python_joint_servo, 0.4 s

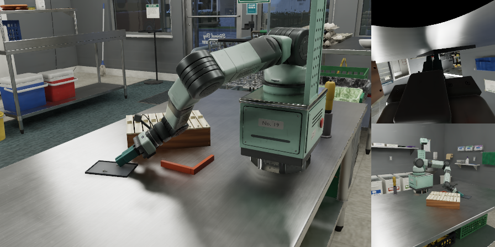R joints -74 92 -47 114 -4 -75 -125, 452 292 21, 60 62 -50, -72 69 0, 6. Camera -332 1118 513, 51 -80 -31, -85 -53 -3
arm.servo_j([-1.298, 1.608, -0.826, 1.983, -0.073, -1.310, -2.178])
arm.gripper.move(0.006)

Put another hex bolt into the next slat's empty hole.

arm.servo_j([-1.379, 1.454, -0.838, 2.091, -0.038, -1.110, -2.124])
arm.gripper.move(0.000)
